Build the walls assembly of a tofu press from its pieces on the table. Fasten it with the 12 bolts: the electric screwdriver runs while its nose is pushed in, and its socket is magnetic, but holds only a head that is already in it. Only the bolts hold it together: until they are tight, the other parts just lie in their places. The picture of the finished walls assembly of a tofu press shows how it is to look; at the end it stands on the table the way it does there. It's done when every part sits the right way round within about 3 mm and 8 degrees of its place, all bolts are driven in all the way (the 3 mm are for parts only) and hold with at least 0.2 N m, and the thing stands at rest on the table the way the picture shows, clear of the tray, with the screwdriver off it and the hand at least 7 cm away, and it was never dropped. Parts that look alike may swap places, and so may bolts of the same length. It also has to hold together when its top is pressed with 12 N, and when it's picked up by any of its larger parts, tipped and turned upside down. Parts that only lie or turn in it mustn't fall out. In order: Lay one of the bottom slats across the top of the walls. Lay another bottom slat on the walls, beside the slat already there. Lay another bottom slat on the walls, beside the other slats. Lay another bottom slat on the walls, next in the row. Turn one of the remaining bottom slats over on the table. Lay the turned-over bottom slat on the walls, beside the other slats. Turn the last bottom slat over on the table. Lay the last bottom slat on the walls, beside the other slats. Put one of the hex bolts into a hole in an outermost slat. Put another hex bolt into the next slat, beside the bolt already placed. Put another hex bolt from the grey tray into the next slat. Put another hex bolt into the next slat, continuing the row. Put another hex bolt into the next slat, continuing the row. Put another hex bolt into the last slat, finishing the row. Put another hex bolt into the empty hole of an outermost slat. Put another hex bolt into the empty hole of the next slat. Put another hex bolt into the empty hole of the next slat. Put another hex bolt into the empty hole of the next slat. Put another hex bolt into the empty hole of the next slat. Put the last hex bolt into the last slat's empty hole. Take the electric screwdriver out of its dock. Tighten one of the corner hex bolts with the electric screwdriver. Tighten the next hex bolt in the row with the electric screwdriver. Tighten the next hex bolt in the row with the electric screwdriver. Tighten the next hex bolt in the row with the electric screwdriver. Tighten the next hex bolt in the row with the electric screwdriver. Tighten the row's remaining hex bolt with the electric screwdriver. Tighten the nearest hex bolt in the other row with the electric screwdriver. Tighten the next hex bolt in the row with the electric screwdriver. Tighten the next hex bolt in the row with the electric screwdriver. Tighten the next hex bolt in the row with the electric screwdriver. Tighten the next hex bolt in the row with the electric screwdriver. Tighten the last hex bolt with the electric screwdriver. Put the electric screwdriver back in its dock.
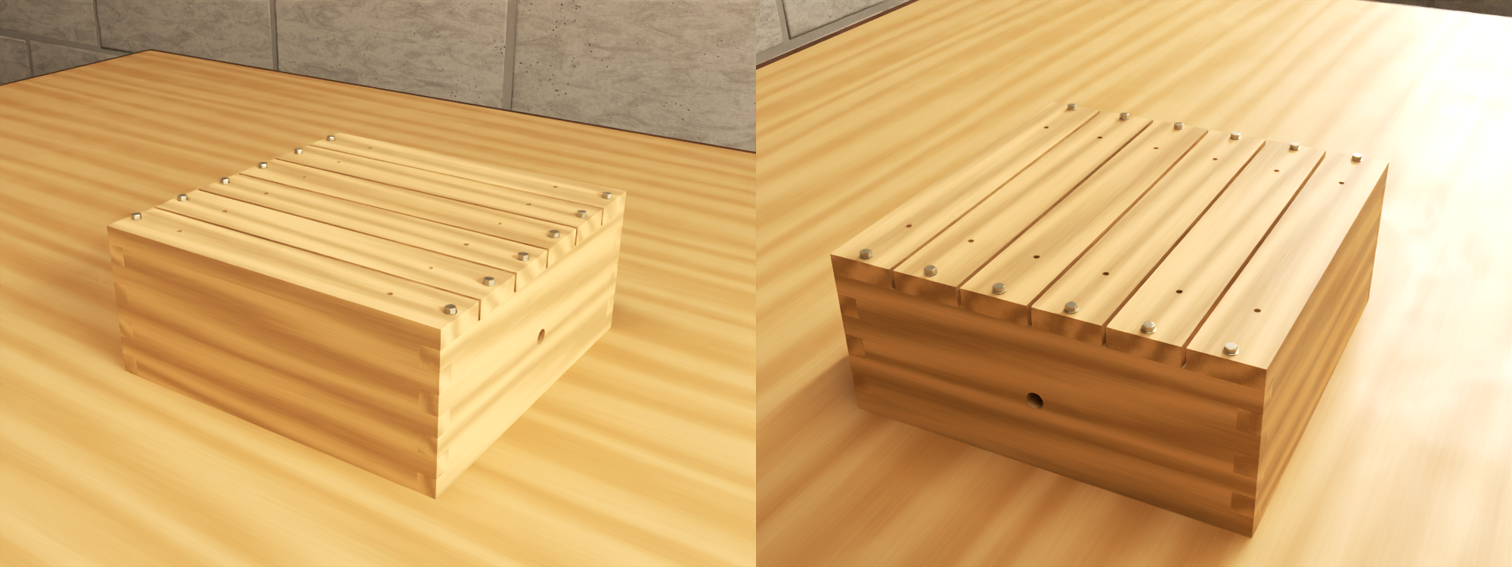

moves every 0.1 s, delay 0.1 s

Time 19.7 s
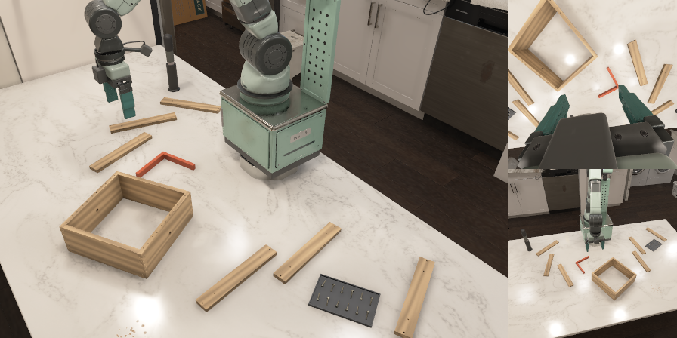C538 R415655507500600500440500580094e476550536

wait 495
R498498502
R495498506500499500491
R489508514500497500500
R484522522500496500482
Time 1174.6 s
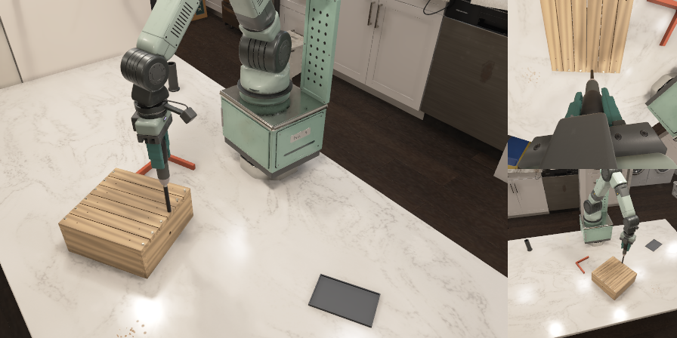C538 R446664462502600500518500598034e486555512

R500504501
hold
hold
hold
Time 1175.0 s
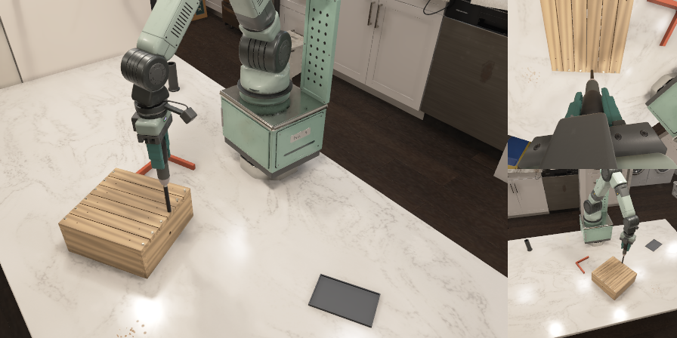C538 R446664462502600499517500598034e486555512

hold
R500505500
hold
hold
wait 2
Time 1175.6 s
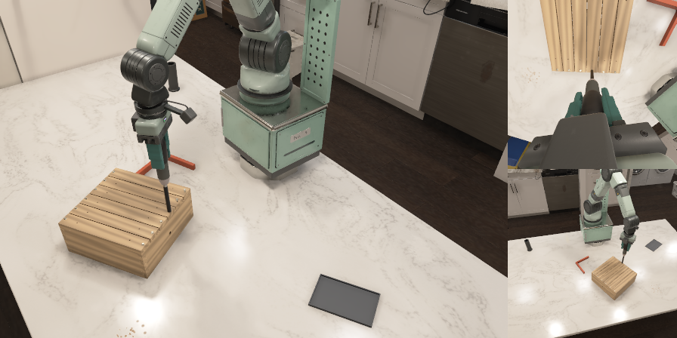C538 R446664461502600500517500598034e486555511

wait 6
R500502501
R501491501
R502481503
R503484507
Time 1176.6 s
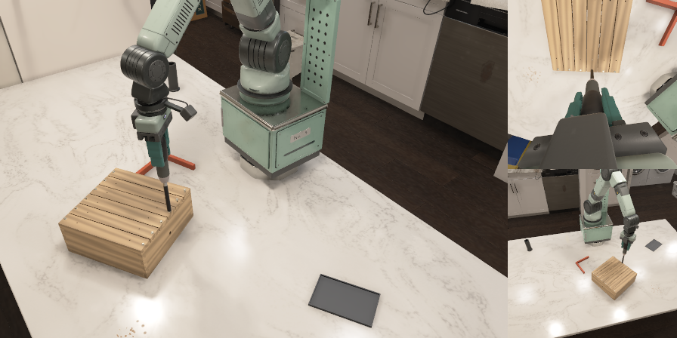C538 R447661462501600499517500598034e487554512

R504490512
R508496518
R509497520
R507501516
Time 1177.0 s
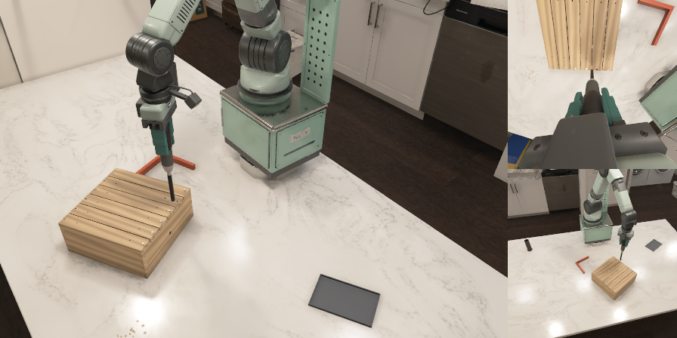C538 R449658468501600499518500598034e490551518

R503503510
R501502505
hold
hold
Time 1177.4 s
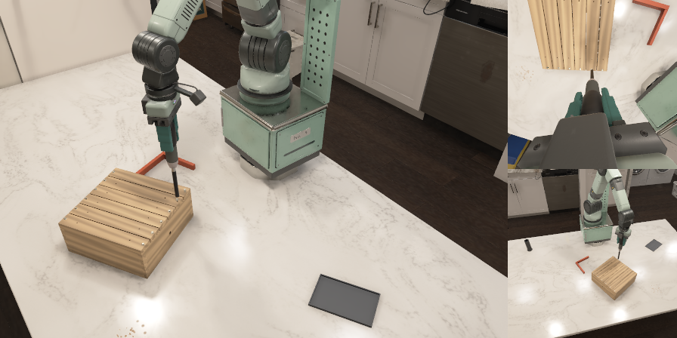C538 R451659471501600499518500598034e491549521

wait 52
R500500500
R499501499
R499501498
R499502498
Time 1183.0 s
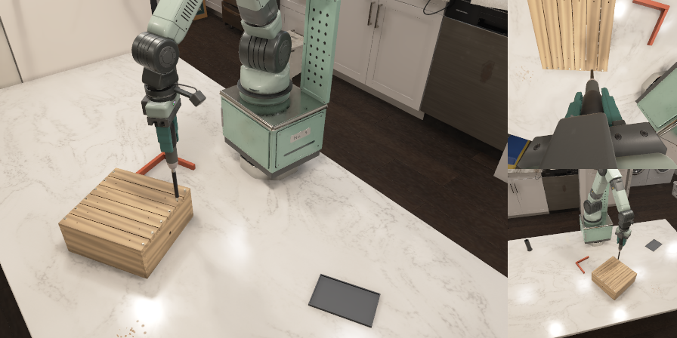C538 R451659471501600500518500598034e491550521

R500504499
R500505500
R500504500
R500504500
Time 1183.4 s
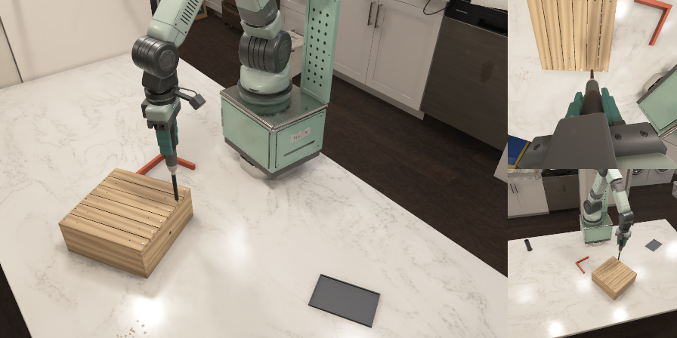C538 R450661471501600500518500598034e490550519

R500505500
hold
hold
R500504500
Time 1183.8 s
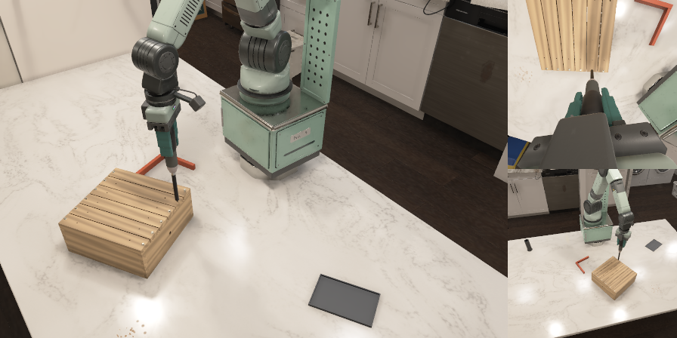C538 R450662471502600500517500598034e490551519

hold
R500505500
hold
hold
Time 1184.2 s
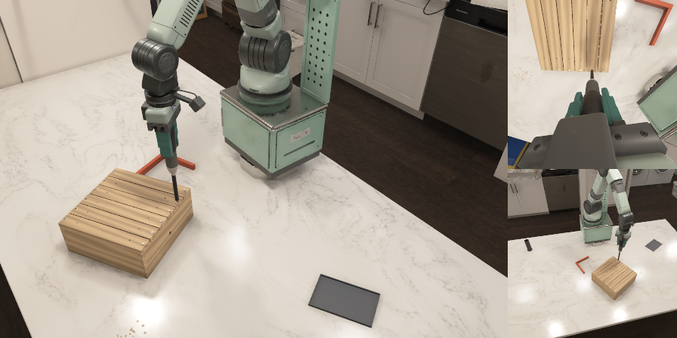C538 R450662471502600500517500598034e489551518

R500505500
hold
R500504500
hold
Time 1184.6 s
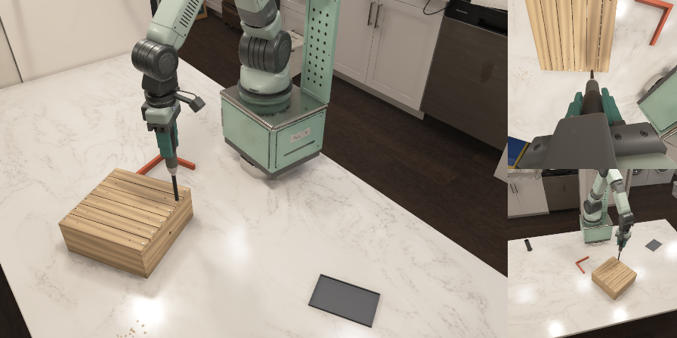C538 R450662471502600500517500598034e489551518

hold
hold
hold
hold
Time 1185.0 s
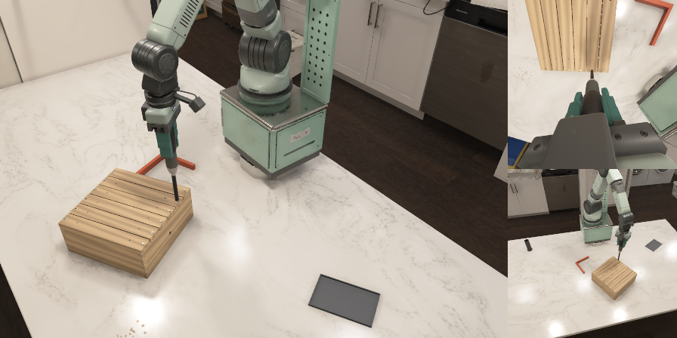C538 R450663471502600500517500598034e489551518

hold
R501504500
hold
hold
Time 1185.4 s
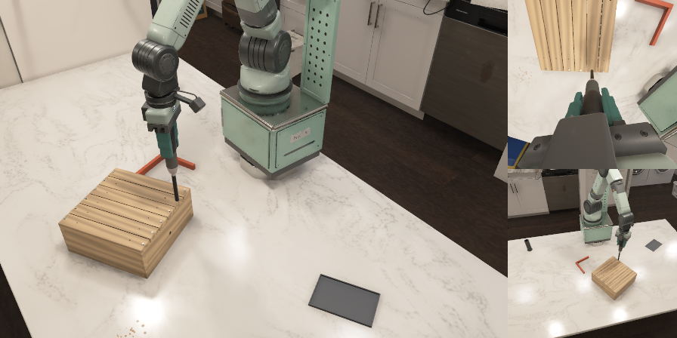C538 R450663471501600500518500598034e489551518

hold
hold
R500504500
hold
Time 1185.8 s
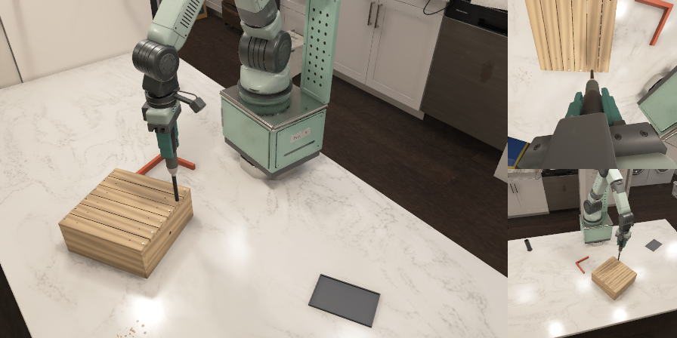C538 R450663471501600500517500598034e489551518

hold
hold
hold
hold
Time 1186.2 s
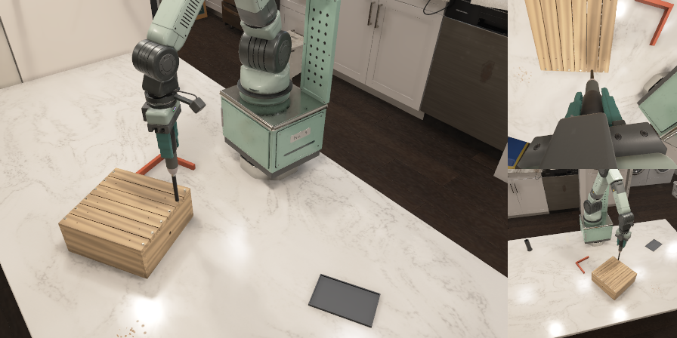C538 R450663471501600500517500598034e489551518

R500504500
hold
hold
hold
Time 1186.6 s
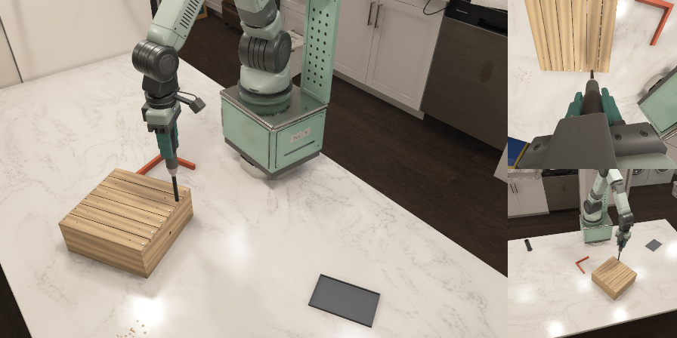C538 R450663471502600500517500598034e489551518

hold
hold
R500504500
hold
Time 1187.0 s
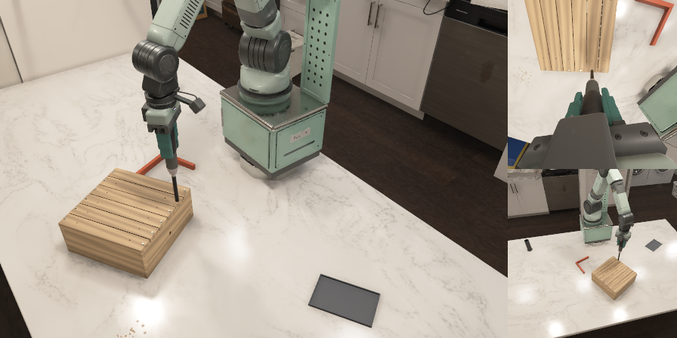C538 R450663471502600500517500598034e489551518

hold
hold
hold
hold
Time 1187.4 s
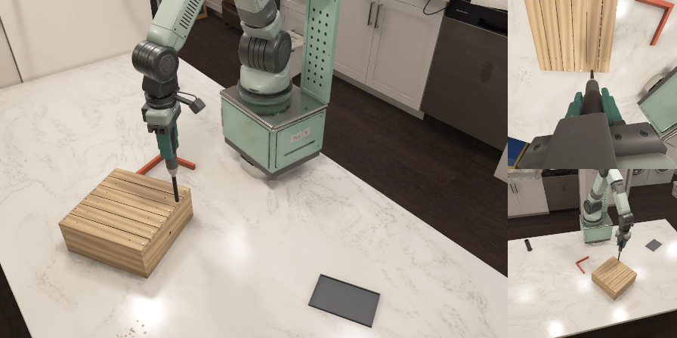C538 R450663471502600500517500598034e489551518

hold
R500504500
hold
hold
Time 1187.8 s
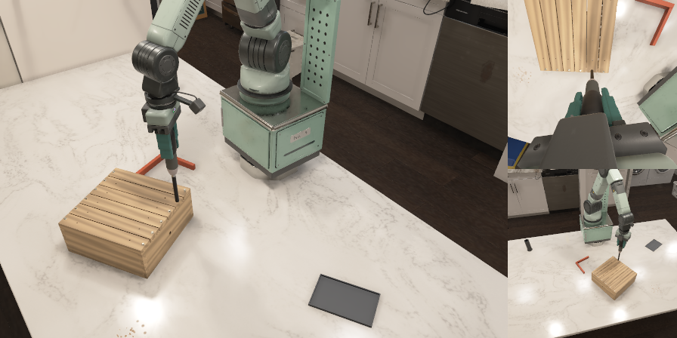C538 R450664471502600500517500598034e489551518

hold
hold
hold
hold
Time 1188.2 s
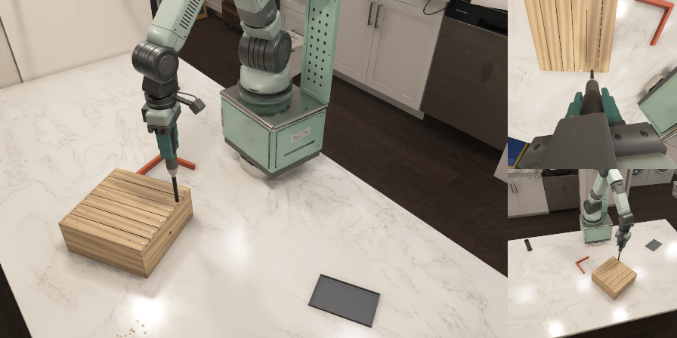C538 R450664471502600500517500598034e489551518

R500504500
hold
hold
hold
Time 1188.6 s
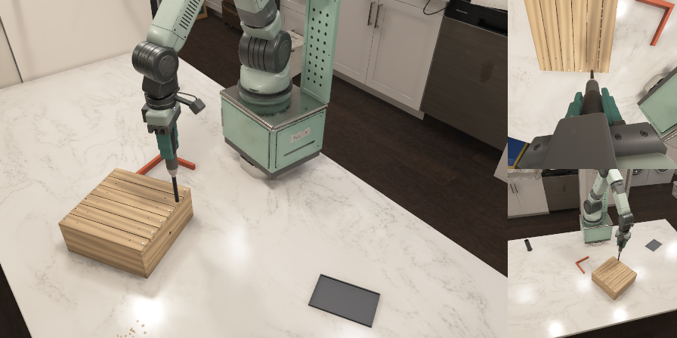C538 R450664471502600500517500598034e489551518

hold
hold
hold
hold
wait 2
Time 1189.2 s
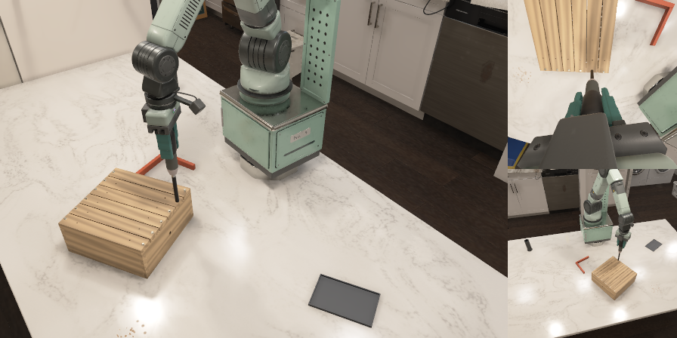C538 R450664471502600500517500598034e489551518

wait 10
R501500500
R501489500
R501481502
R502484507
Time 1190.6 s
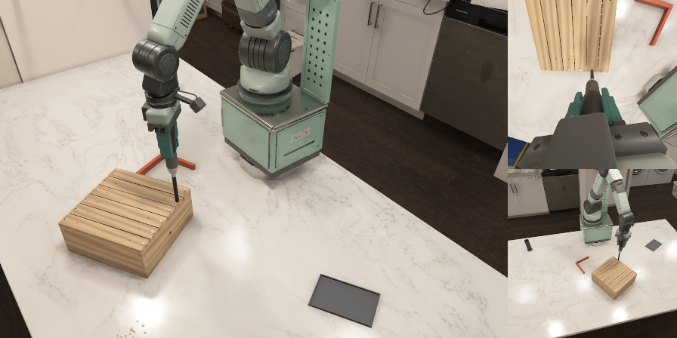C538 R451662471501600500517500598034e490551519

R504491513
R507496519
R508498520
R506502516
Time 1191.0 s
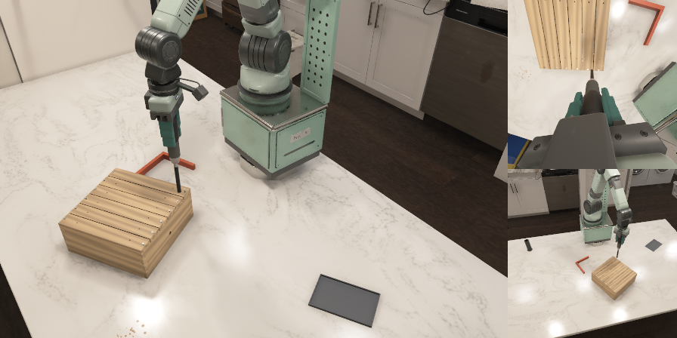C538 R453657477501600499517501598034e494547526

R504504510
R502502505
hold
hold
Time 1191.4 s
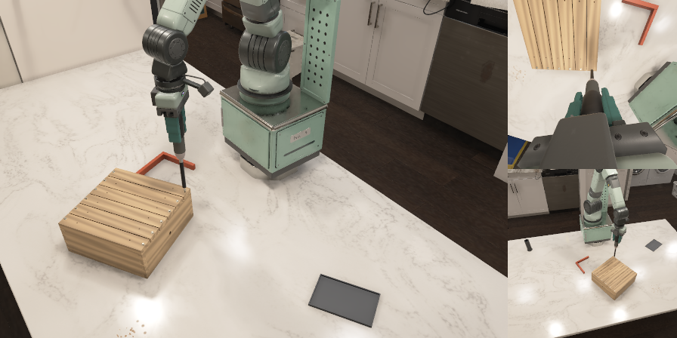C538 R454659481501600499518500598034e494547528

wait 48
R500500500
R500502499
R500504499
R500504499
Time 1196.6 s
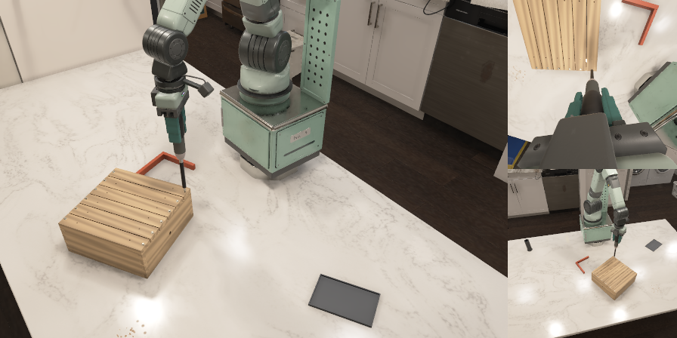C538 R454660480501600499518500598034e494547527

R500504500
R500504500
R500505500
hold
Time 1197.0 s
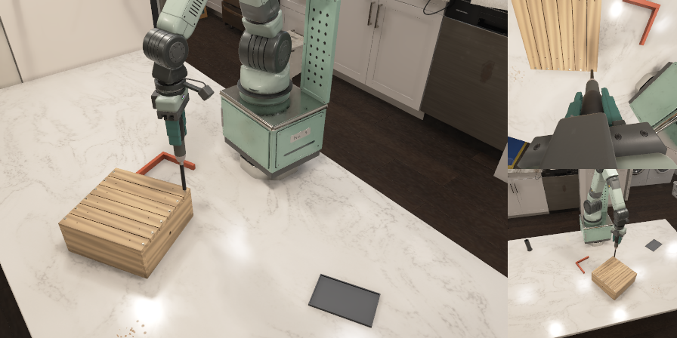C538 R454661480501600500518500598034e493547526

hold
hold
R500504500
hold
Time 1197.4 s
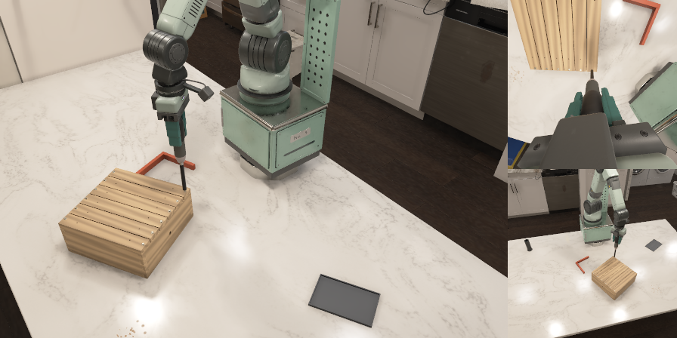C538 R454661480501600500518500598034e493547526

R500504500
R500504501
R500505501
R500504500
